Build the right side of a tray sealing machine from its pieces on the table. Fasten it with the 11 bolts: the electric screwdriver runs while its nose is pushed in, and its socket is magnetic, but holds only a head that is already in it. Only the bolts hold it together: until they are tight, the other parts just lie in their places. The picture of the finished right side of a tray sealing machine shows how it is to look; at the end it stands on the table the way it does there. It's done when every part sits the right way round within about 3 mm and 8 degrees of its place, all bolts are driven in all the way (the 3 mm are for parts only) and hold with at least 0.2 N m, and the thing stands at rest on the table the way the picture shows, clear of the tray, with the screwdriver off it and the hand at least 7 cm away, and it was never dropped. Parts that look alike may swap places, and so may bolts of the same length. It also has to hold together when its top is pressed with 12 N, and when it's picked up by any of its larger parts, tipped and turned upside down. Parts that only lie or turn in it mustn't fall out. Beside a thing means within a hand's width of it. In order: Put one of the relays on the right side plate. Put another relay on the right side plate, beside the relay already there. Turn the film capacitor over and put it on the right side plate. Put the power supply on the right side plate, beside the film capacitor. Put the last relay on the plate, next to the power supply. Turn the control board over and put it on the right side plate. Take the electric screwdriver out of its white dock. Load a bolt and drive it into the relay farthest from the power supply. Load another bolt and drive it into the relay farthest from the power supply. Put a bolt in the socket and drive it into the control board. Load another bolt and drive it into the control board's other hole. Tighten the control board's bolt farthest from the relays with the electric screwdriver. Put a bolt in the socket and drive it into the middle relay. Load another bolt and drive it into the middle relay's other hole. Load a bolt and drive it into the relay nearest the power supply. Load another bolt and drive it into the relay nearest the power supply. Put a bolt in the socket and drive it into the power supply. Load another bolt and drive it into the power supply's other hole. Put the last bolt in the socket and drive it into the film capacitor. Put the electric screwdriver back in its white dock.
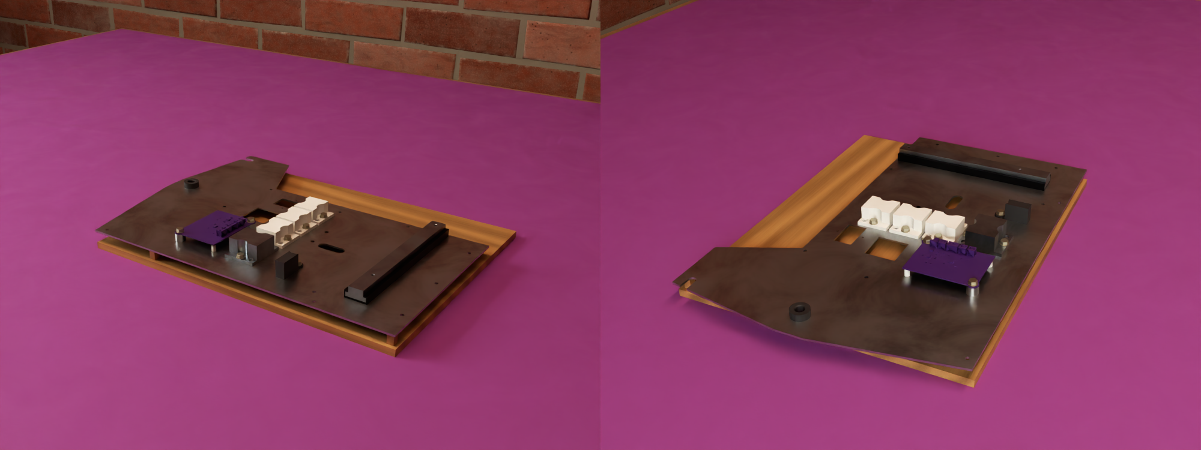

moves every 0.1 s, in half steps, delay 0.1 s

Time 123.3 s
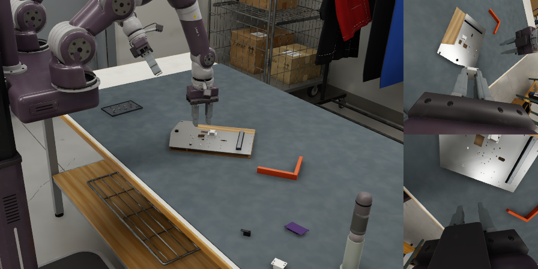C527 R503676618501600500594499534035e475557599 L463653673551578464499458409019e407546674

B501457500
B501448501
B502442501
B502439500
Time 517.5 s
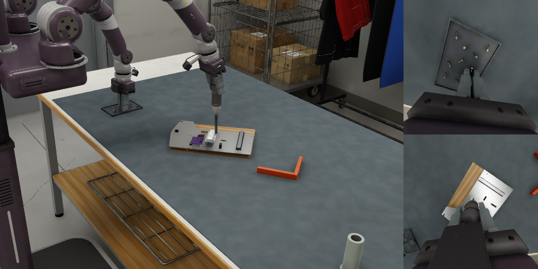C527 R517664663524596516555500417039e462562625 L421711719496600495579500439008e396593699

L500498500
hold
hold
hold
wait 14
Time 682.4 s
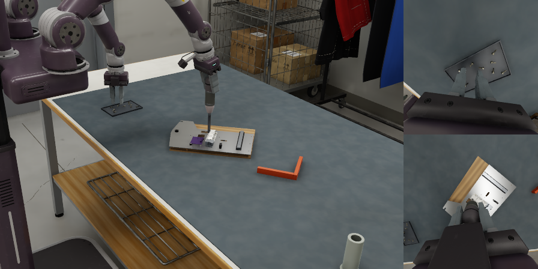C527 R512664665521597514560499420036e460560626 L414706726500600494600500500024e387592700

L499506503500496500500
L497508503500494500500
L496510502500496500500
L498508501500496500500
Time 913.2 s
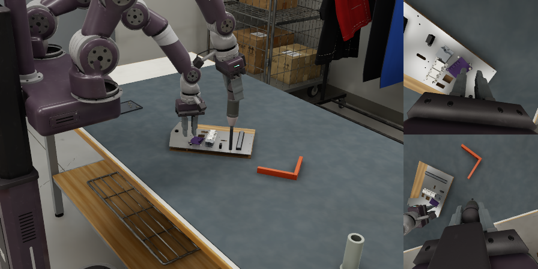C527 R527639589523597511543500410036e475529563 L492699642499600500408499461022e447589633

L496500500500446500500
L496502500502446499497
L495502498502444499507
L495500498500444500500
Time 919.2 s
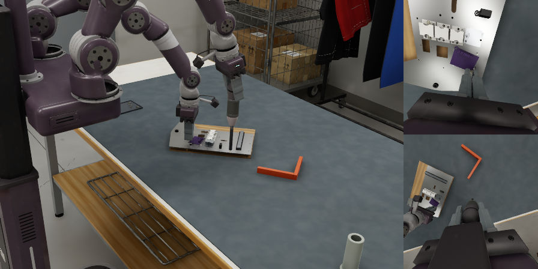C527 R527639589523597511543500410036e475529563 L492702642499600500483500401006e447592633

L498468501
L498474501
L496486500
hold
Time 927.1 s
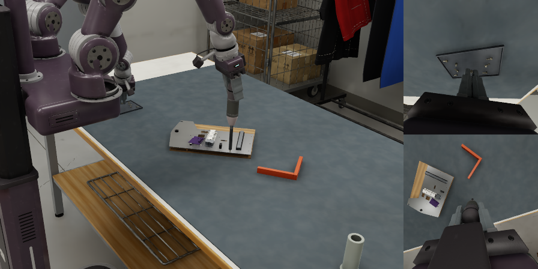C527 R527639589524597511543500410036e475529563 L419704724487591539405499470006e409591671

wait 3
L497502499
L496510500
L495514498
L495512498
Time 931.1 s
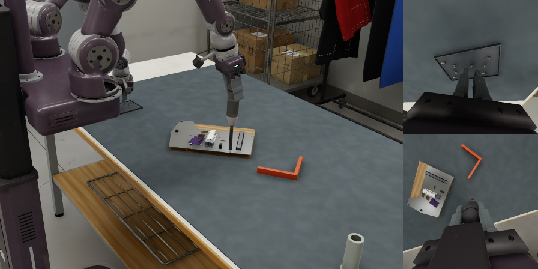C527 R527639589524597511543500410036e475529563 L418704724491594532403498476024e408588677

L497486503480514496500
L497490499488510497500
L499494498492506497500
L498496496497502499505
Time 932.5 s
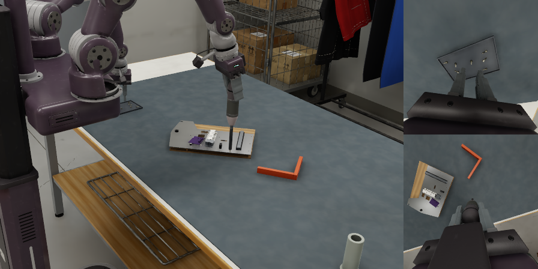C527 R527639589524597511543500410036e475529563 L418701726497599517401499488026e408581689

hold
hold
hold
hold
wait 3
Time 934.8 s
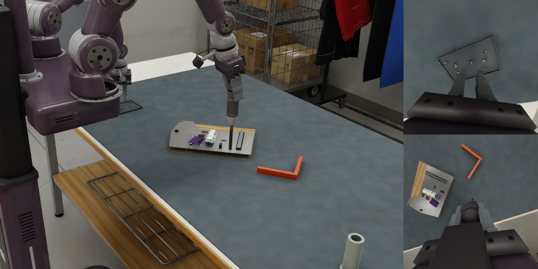C527 R527639589524597511543500410036e475529563 L418701726497599517401499488026e408581689

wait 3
L500496496
L511488486
L526480475
L543470460
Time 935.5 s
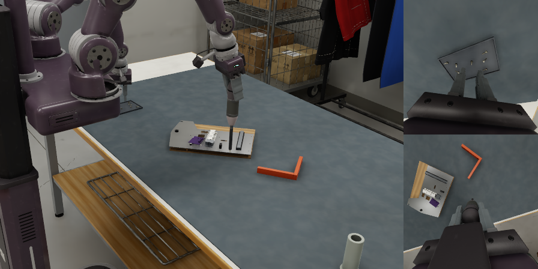C527 R527639589524597511543500410036e475529563 L420700724497599517401499488026e410579688

L559468446498504501503
L570476437496508500500
L574486431496510500494
L572494427496514500500
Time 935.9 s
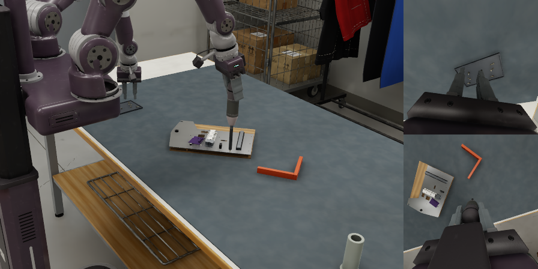C527 R527639589524597511543500410036e475529563 L432695715497599516400499490029e418574682

L572496427494516501500
L571498424494514501500
L572498421494516501500
L572498423494516501500
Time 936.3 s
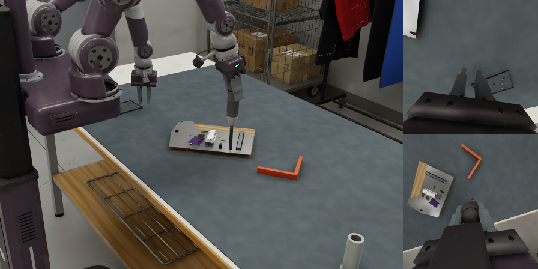C527 R527639589524597511543500410036e475528563 L448694699498599513400498501023e429573672

L572498423493516499496
L574496422493516499500
L573496420493516499500
L572494423493516499500
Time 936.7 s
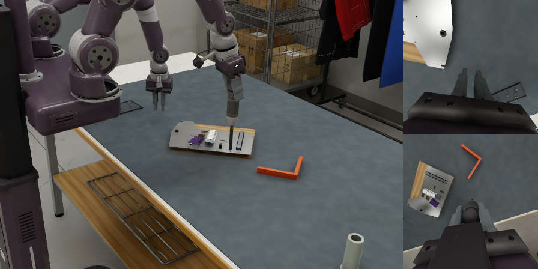C527 R527639589524597511543500410036e475528563 L466693681498600509401497514019e442573657

L571494424493514499500
L571494425493514499500
L573494425495516498496
L573496425495516498500
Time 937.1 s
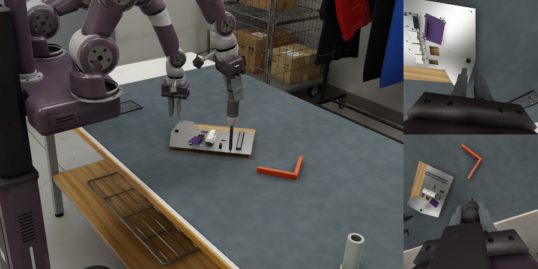C527 R527639589524597511543500410036e475528563 L480692666499600506403498524019e448575649

L570500428493516499500
L565502435493514499500
L556504444494512496500
L539512456497510497500
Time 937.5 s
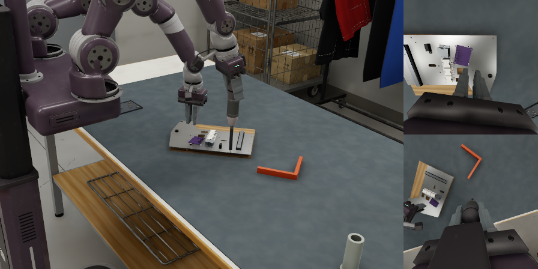C527 R527639589523597511543500410036e475528563 L498692650500600502407499536015e454583637

L523524469497506497496
L513532485
L505536496499502498500
L500530500
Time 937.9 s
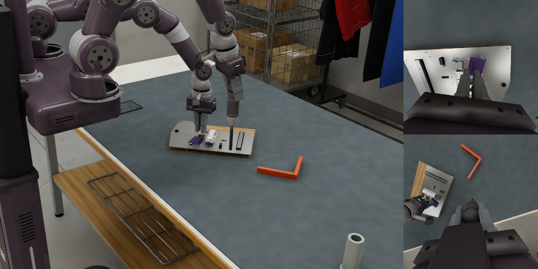C527 R527639588523597511543500410036e475528563 L503697644500600500408500539011e455589635

L496520502
L496510502
hold
hold
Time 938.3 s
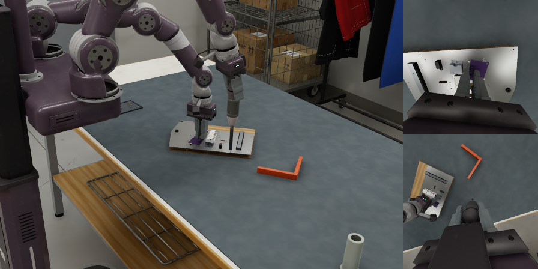C527 R527639589523597511543500410036e475528563 L503702644501600500408501540011e455594635

hold
hold
hold
hold
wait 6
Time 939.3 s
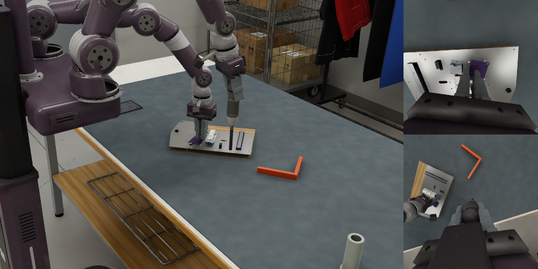C527 R527639589523597511543500410036e475528563 L503702645501600500408501540011e455594635

hold
L496502500
L496506500
L496508500499500503500
L497508499
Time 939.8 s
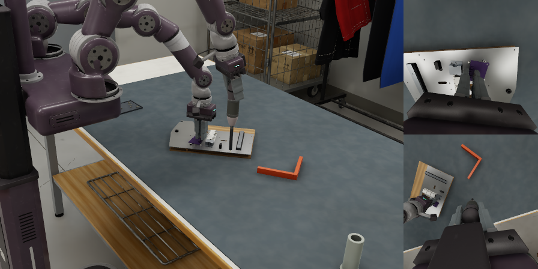C527 R527639589523597511543500410036e475528563 L503703644501600500408501540011e455595635

L498504501
hold
hold
hold
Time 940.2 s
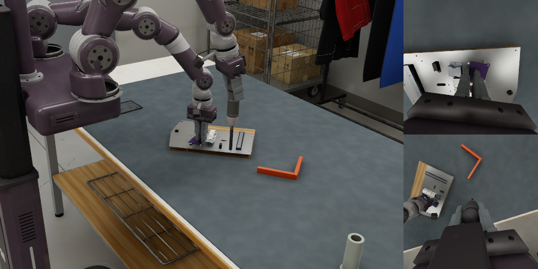C527 R527639589523597511543500410036e475528563 L503705645499600500408500540011e455597635

hold
hold
hold
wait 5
L497500499
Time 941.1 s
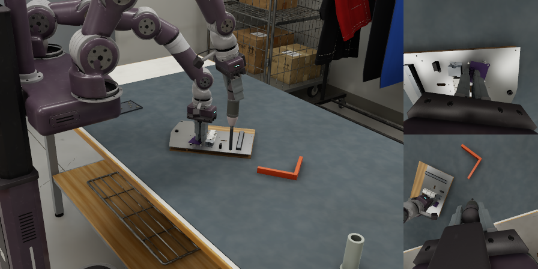C527 R527639589523597511543500410036e475528563 L503705644500600500408500540011e455597635

L497502499499500498497
L497502499
L496500502500500500497
hold
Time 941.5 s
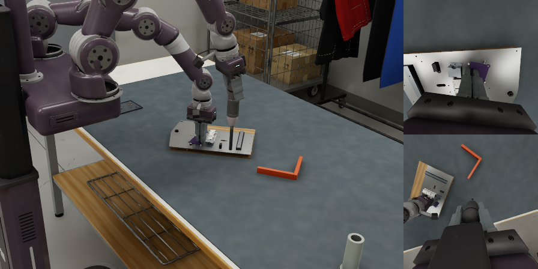C527 R527639589523597511543500410036e475528563 L503705644500600499408500540005e455597635

hold
hold
hold
L497498499500500500506
hold
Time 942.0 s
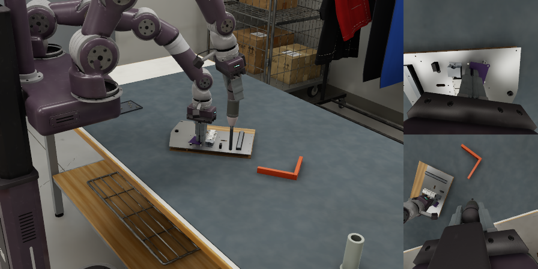C527 R527639589523597511543500410036e475528563 L503705644500600499408500540005e455598635

hold
hold
L498498501
hold
hold
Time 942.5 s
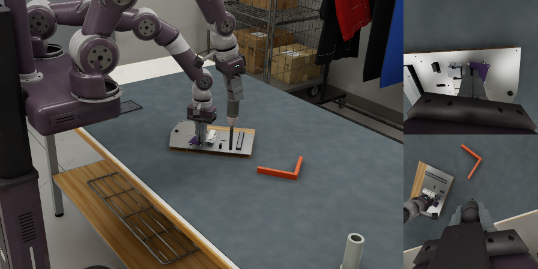C527 R527639589523597511543500410036e475528563 L503705644500600500408500540005e455598635

hold
hold
hold
hold
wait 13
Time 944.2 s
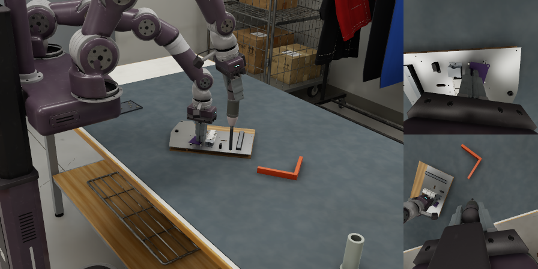C527 R527639589523597511543500410036e475528563 L503705644500600500408500540005e455598635

hold
hold
hold
hold
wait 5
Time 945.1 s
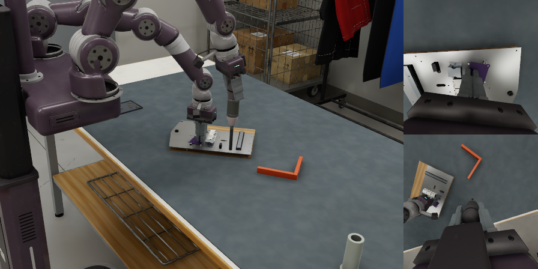C527 R527639589523597511543500410036e475528563 L503705644500600500408500540005e455598635

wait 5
L497494499502498499500
L498492501502494499500
L498496501499486498500
L496500502499480498500
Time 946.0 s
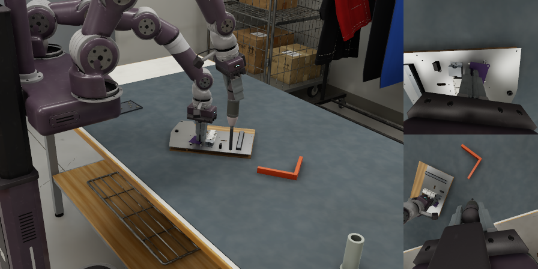C527 R527639588523597511543500410036e475528563 L503705644500600500407500536005e455597635

L496498502500478500500
L496498502500480500500
L498498501500484500500
L497498499500488500500
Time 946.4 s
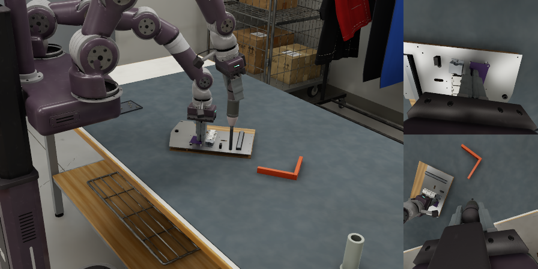C527 R527639589523597511543500410036e475528563 L503705645500600500403500523005e455597635

hold
hold
hold
L496498502
hold
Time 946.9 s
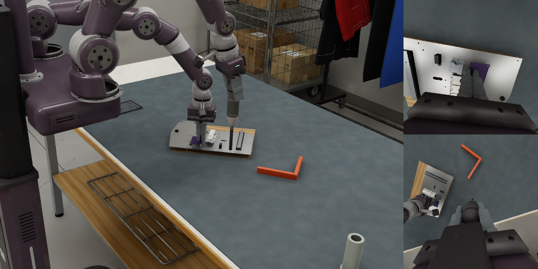C527 R527639589523597511543500410036e475528563 L503705645500600500402500518005e455597635

hold
hold
hold
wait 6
L497498499500498500500
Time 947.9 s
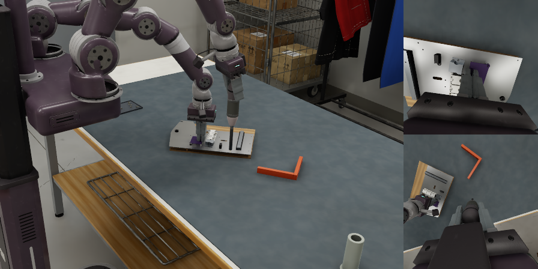C527 R527639589523597511543500410036e475528563 L503705645500600500402500518005e455597635

hold
L498500501
hold
L496500502
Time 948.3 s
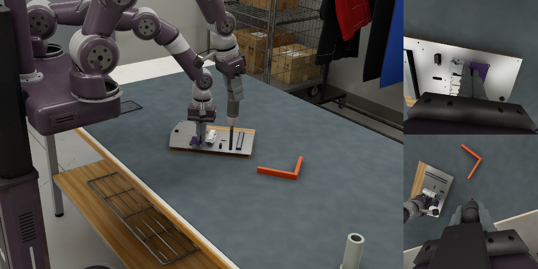C527 R527639589523597511543500410036e475528563 L503705645500600500401500517005e455598635

L496502502
hold
hold
hold
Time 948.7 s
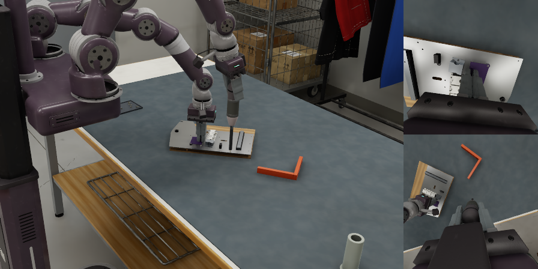C527 R527639588523597511543500410036e475528563 L503705645500600500401500517005e455598635

hold
hold
hold
hold
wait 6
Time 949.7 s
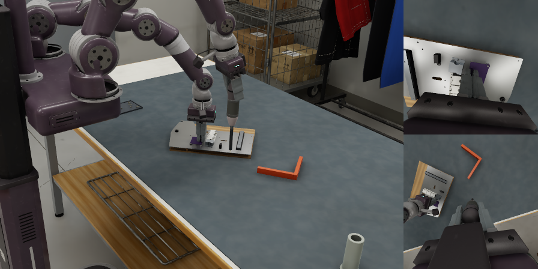C527 R527639588523597511543500410036e475529563 L503705645500600500401500517005e455598635

L497500499500498500514
L497500499500498500505
hold
hold
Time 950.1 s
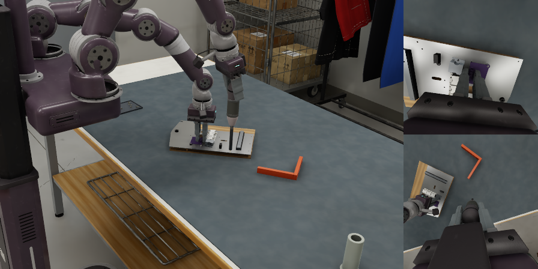C527 R527639589523597511543500410036e475529563 L503706645500600500401500516010e455598635

hold
L496486500
L496472500500500500519
L496462500
